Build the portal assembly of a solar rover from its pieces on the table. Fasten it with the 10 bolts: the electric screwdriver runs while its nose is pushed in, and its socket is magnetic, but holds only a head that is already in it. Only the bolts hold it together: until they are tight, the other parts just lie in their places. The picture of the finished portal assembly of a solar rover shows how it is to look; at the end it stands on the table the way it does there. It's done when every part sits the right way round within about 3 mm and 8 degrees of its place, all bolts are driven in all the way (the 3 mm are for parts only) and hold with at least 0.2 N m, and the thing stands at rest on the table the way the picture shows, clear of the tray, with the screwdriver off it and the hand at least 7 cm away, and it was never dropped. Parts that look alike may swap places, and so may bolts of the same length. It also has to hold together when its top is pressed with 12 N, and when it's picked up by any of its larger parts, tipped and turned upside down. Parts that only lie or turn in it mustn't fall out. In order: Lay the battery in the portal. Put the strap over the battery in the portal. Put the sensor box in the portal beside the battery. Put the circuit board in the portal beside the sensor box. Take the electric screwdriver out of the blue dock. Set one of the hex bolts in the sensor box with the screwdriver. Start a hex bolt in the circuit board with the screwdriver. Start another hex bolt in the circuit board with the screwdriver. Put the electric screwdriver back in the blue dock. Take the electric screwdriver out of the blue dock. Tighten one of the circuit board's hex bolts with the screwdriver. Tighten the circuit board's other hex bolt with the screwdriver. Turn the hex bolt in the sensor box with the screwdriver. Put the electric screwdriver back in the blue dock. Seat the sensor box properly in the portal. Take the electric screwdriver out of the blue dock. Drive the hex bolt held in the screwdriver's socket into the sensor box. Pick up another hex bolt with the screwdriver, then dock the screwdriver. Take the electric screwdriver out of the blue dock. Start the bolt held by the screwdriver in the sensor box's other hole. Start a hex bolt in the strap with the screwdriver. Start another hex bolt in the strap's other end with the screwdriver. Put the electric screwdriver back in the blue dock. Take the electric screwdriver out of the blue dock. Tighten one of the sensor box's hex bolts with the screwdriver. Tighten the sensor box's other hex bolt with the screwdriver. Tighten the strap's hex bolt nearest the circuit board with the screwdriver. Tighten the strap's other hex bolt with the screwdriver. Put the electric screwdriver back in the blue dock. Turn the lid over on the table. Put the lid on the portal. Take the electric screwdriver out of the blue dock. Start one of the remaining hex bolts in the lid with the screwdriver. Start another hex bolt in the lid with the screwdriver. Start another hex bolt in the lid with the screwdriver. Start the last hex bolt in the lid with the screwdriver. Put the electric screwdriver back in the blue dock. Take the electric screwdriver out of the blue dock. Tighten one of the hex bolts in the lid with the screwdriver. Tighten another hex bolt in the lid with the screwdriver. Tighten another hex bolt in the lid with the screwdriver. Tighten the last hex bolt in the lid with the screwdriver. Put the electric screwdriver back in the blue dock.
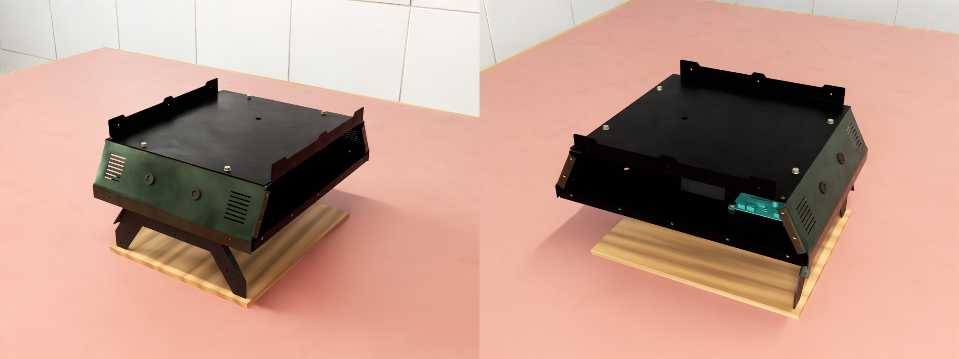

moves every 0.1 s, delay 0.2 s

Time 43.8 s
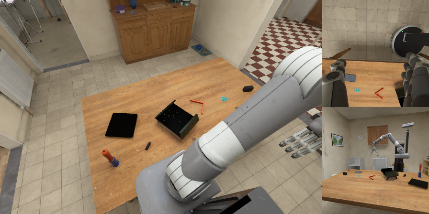C553 R670653314499600499409499459152t500408676i530590678m500590678r470590678e580547303

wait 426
R500499500
hold
Re498506499
hold
Re496510498
Re495512497
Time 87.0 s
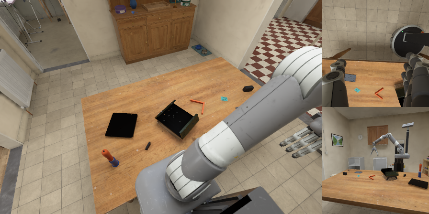C553 R671651314500600499409499459152t500408676i530590678m500590678r470590678e579547303

Re496514497
Re496513498
Re496514498
Re496516498
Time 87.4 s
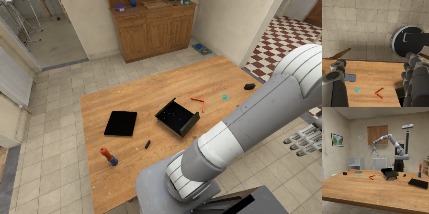C553 R670645314500600499409499459152t500408676i530590678m500590678r470590678e578545302

Re496517498
R500499500e496518497
Re497519497
Re497519498
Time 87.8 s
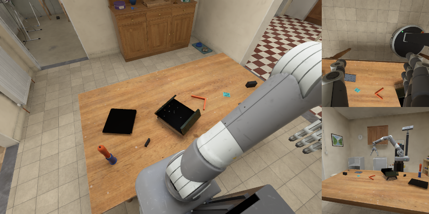C553 R670636314500600499409499459152t500408676i530590678m500590678r470590678e576543301

Re497519498
Re498520498
Re498520498
Re499519498
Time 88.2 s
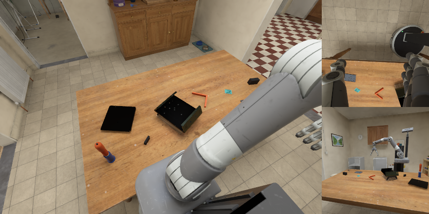C553 R670626314500600499409500459152t500408676i530590678m500590678r470590678e574542300

Re499518498
Re500517499
R500501500e500515499
Re500513499
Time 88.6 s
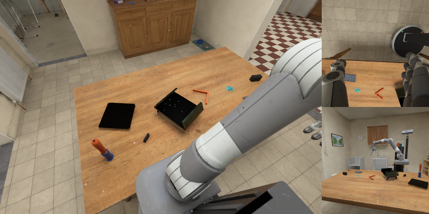C553 R670617314500600499409499459152t500408676i530590678m500590678r470590678e573541299

Re500512499
Re500511500
hold
Re500505500
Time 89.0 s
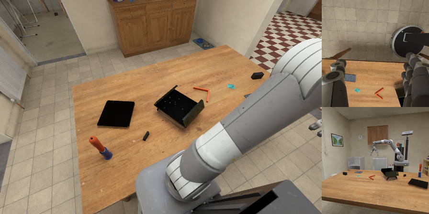C553 R670611314500600499409499459152t500408676i530590678m500590678r470590678e573541299

hold
hold
hold
hold
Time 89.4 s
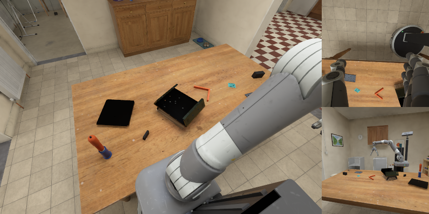C553 R670609314500600499409499459152t500408676i530590678m500590678r470590678e573541299

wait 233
B500500501
R499500502 B500500505
R497500506500499500500 B499500512
R495500511500498500500 B498500519
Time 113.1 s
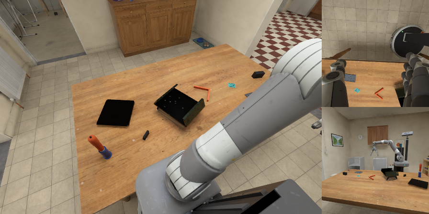C553 R670609314500600499409499459152t500408676i530590678m500590678r470590678e573541299

R494500513500497500500 B497500526
R494500513500497500500 B497500532
R494500514500497500500 B496500538
R494499514500497500500 B496500544
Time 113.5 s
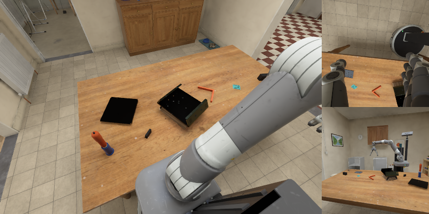C553 R669609318499600499410499456152t500408676i530590678m500590678r470590678e572541300

R494499512500497500500 B496500550
R494500512500498500500 B495500555
R494500512500498500500 B494500560
R494500511500497500500 B494500565
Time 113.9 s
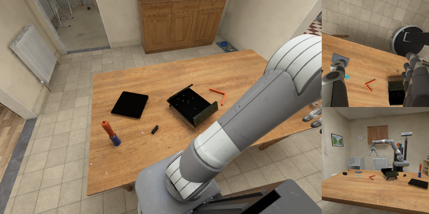C553 R666609324499600499412499452152t500408676i530590678m500590678r470590678e570540301

R494500510 B493500569
R494500510500498500500 B493500573
R496500507500498500500 B493500576
R496500507 B493499579
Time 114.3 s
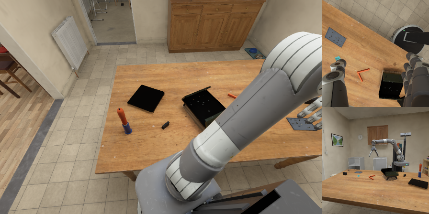C553 R664609329499600499414499449152t500408676i530590678m500590678r470590678e569540302

R496500506500499500500 B492499581
R497499504 B492499581
R499499502500499500500 B492499581
R499500502 B492499582
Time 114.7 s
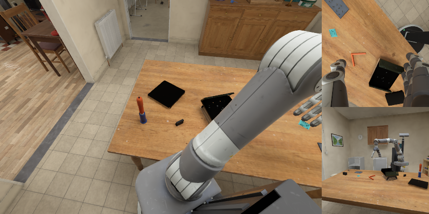C553 R662609332499600499415499447152t500408676i530590678m500590678r470590678e568540303

B492499582
R499500501 B492499582
R500500499 B493499580
R501500497 B493499577
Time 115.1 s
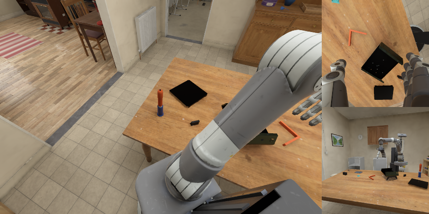C553 R661609333499600499416499446152t500408676i530590678m500590678r470590678e568540304

R502499496 B493499574
R503499495500501500500 B493499572
R503500494500502500500 B493500568
R504501494 B494500564
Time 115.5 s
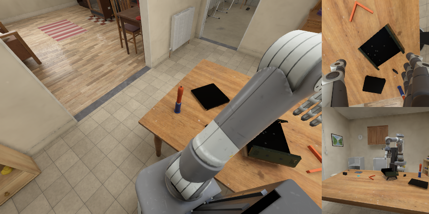C553 R662609332499600499416499446152t500408676i530590678m500590678r470590678e568540303

R505500492500502500500 B495500560
R504500492 B495500555
R505500490500502500500 B495500549
R506499488500503500500 B496500543
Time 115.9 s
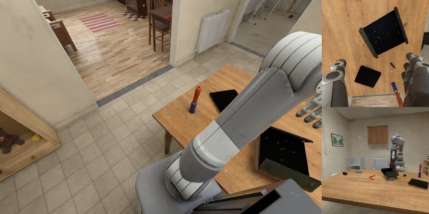C553 R663609329499600499414499449152t500408676i530590678m500590678r470590678e569540303

R506500488500503500500 B497500537
R505500489500502500500 B497500531
R506500487501502500500 B498500525
R506499486501503499500e504501492 B498500518
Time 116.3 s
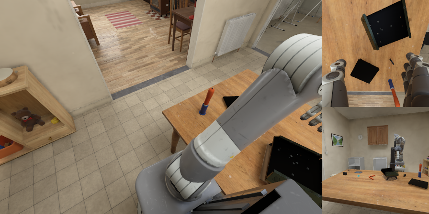C553 R666609324499600499412499452152t500408676i530590678m500590678r470590678e570541302

R506500486500503499500 B499500510
R506500485500503500500 B499500504
R506500486500503500500 B496500500
R505500489500502500500 B489500500
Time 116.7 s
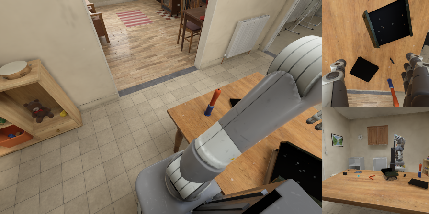C553 R668608319500600499410500455152t500408676i530590678m500590678r470590678e572541300

R502499493500501500500 B481500499
R501500496 B473500499
B466500499
B459500500
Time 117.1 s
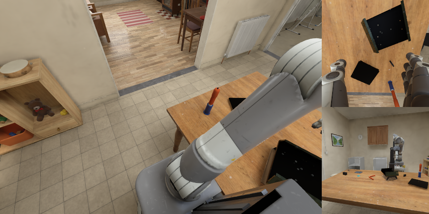C553 R670608314500600499409499458152t500408676i530590678m500590678r470590678e573541298

B453500499
B448500499
B443500499
B438500500
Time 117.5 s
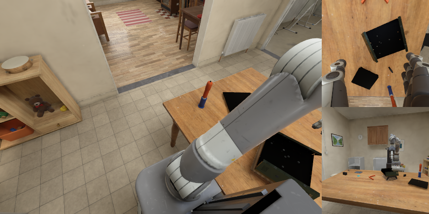C553 R671608314500600499409499458152t500408676i530590678m500590678r470590678e573541298

B435500500
B433500500
B431500499
B430500499
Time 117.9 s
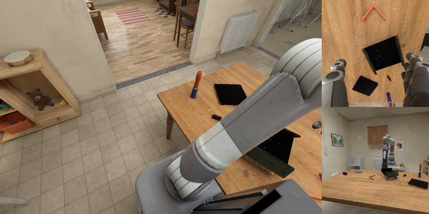C553 R670608314500600499409499458152t500408676i530590678m500590678r470590678e575541295

B431500499
B432500500
B435500500
B438500499
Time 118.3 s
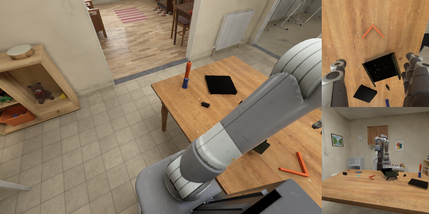C553 R670608314500600499409499458152t500408676i530590678m500590678r470590678e573541299

B442500499
B446500500
B451500500
B458500500
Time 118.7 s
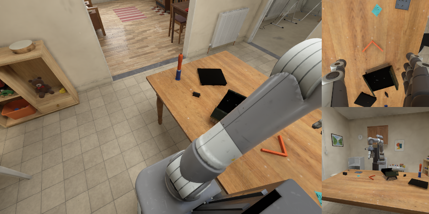C553 R670608314500600499409499458152t500408676i530590678m500590678r470590678e573541299

B464500499
B471500499
B479500500
B487500500
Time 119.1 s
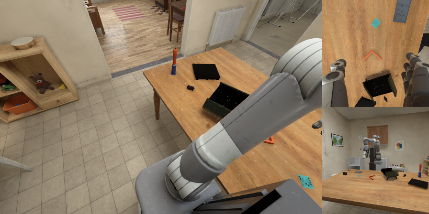C553 R670608314500600499409499458152t500408676i530590678m500590678r470590678e573541299

hold
B499500497
R501499497500501500500 B501500492
R503499491500502500500 B502500485
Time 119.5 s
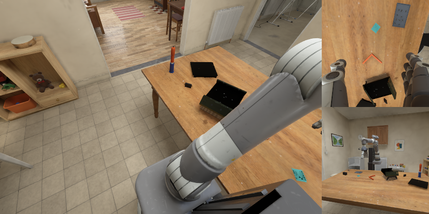C553 R670609314500600499409499458152t500408676i530590678m500590678r470590678e573541299

R505500487500503500500 B502500478
R505500486500503500500 B503500471
R505500485500503500500 B503500465
R504500486500503500500 B504500459
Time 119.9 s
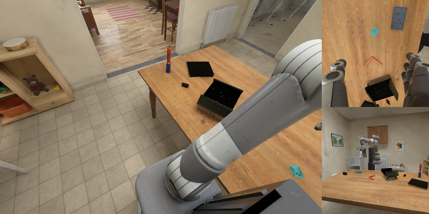C553 R672608311500600499408499461152t500408676i530590678m500590678r470590678e574541298

R504500486500503500500 B504500453
R504500486500502500500 B505500448
R504500487500502500500 B505500443
R503500489500503500500 B505500438
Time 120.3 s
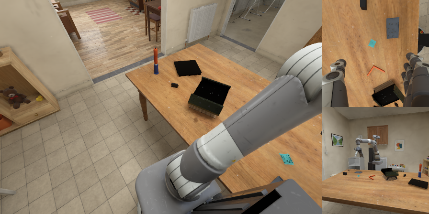C553 R674608304500600499406499465152t500408676i530590678m500590678r470590678e576542296

R503500489 B506500434
R502500489500502500500 B507500430
R502499490500502500500 B507500427
R502499491500502500500 B507499424
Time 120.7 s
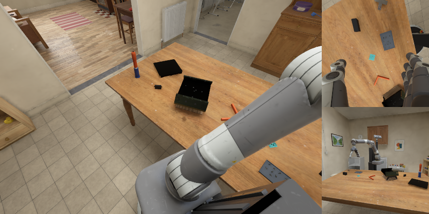C553 R675609299499600499405499468152t500408676i530590678m500590678r470590678e577543295

R502500493 B507499421
R501500495500501500500 B507499420
R501500495 B507499419
R501500496 B507499418
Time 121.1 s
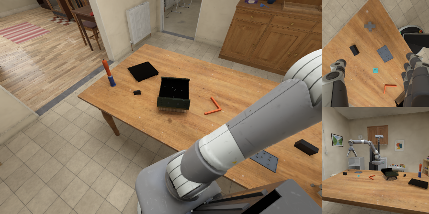C553 R676608295499600499404499471152t500408676i530590678m500590678r470590678e578543294

R500500497500501499500 B507499418
B507499419
R499500501500500500500 B508499419
B508499420
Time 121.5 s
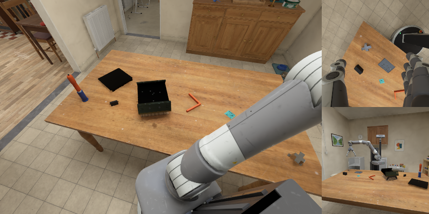C553 R677608293499600499404499472152t500408676i530590678m500590678r470590678e578543294

R500500502 B507499423
R499499504500499500500 B506499426
R499500505 B506499428
R499500506500499500500 B506499432
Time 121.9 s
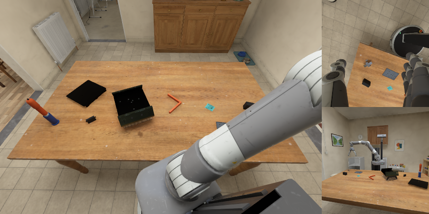C553 R676608294499600499404499472152t500408676i530590678m500590678r470590678e578543294

R498500507500498500500 B506499436
R497500509 B505499441
R497500510500498499500 B504499445
R498499510500498499500 B504499450
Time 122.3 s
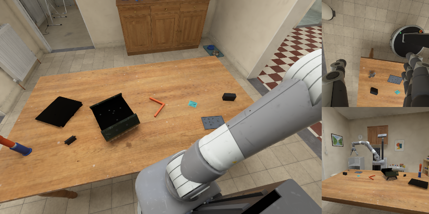C553 R676608296499600499405499470152t500408676i530590678m500590678r470590678e578543295

R497499510500498500500 B504499455
R496500512500498500500e498498500 B504499461
R496500513500497500500 B503499468
R496499513500497500500 B502499474
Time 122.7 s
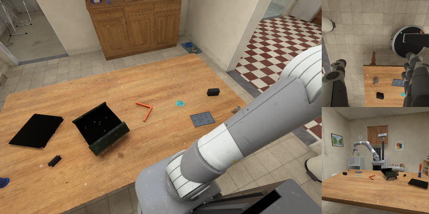C553 R675608301500600499406499467152t500408676i530590678m500590678r470590678e577542296

R495500514500497500500 B501499480
R495501514500497500500 B501499486
R495500514500498500500 B500499493
R495499514500498500500
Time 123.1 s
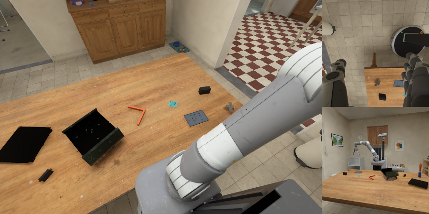C553 R673608307500600499407499463152t500408676i530590678m500590678r470590678e575542297

R496500512500497500500
R497500507
R498500504
hold
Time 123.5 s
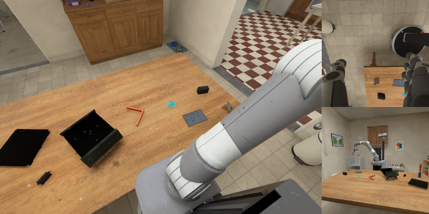C553 R671608313500600499409499459152t500408676i530590678m500590678r470590678e574541298

hold
hold
hold
hold
B500500500
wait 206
Ri500503499r500503499
Ri500513494r500513494
Ri500520490r500520490
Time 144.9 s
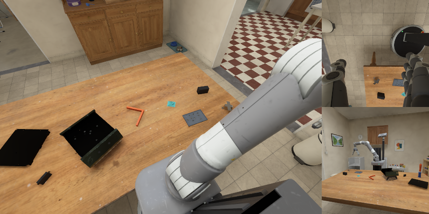C553 R671609314500600499409499459152t500408676i530590678m500590678r470590678e573541299

Ri500527483r500527483
Ri500521485r500521485
Ri500513490r500513490
Ri500507494r500507494
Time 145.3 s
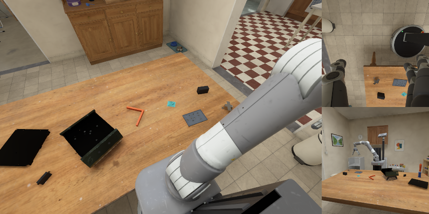C553 R670609314500600499409499459152t500407676i530615665m500590678r470615665e573541299

hold
hold
Ri500502498r500502498
Ri500503497r500503497
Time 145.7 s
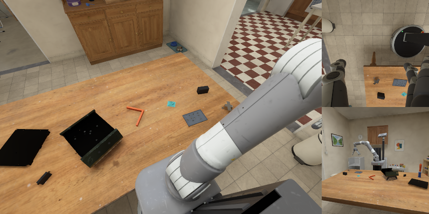C553 R671609314500600499409499459152t500407676i530623659m500590678r470623659e573541299

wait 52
R500500501500499500500t500502500i500502498m500499500r500502498
R498503505500497500500t500506502i500501499m500491503r500501499
R497505511501494500500t500512505i500498502m500479506r500498502
R496507518502489499500t500522507i500496504m500465507r500496504
R495508522502486499500t500521505i500492506m500467504r500492506
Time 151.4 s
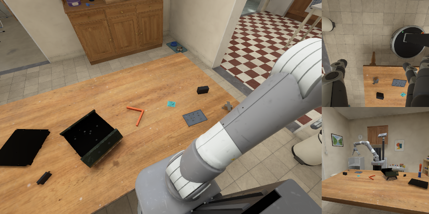C553 R670609315500600499410500456151t500411677i530621660m500585680r470621660e573541299

R495510526502484499500t500521503i500491506m500470501r500491506
R495512530502483499500t500514500i500492506m500483499r500492506
R494512530502483500500t500514498i500492505m500486496r500492505
R494511529502483499500t500514497i500493504m500485494r500493504
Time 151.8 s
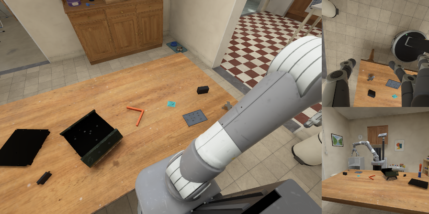C553 R668614326501600503422502437087t500434683i530612667m500545685r470612667e572541301

R494511527502483499500t500506497i500501499m500498496r500501499
R492512528503482499500t500496496i500514490m500518498r500513490
R491512527503482499500t500489495i500516489m500529498r500516489
R488511527503483498500i500514489m500523498r500515489
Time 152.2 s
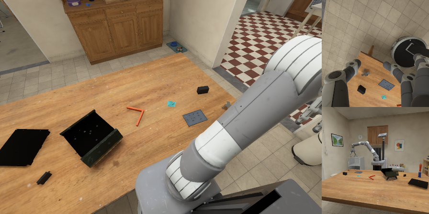C553 R666619339500600505442505418063t500447680i530608670m500534680r470607670e572542303

R487511528503483498500
R487511529502482498500e499500501
R487513530502482498500m500502500
R488512528503483498500
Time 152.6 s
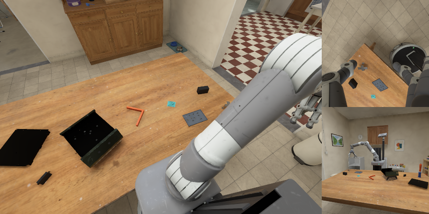C553 R661624351501600510467509406099t500437676i530624658m500560678r470624658e571542305

R487512528503483499500
R486512528503483498500
R486512529503483498500
R484510528503483498500
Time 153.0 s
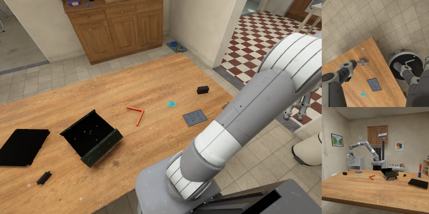C553 R655630364500599513494513401101t500437676i530624657m500561678r470625657e571543307

R484510527503483497500
R483511527503483497500
R483512527503483497500
R483514528503483497500
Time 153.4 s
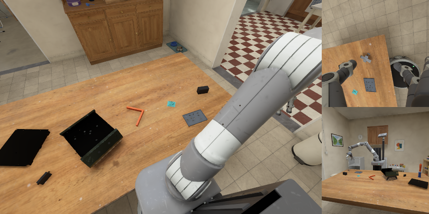C553 R648635377500599517522517404101t500437676i530624657m500561678r470625657e570544310

R482514527503483497500
R480512526503483497500e502502502
R479511525503483497500
R479511525503483497500
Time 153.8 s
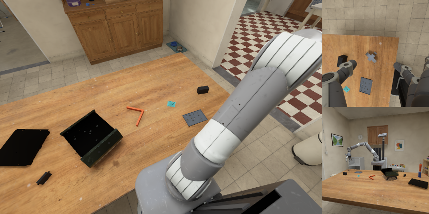C553 R640641389499598521548519414101t500437676i530624657m500561678r470625657e570545313

R478512526504483497500
R478513526504483497500
R478513523503483496500
R476513522503483496500
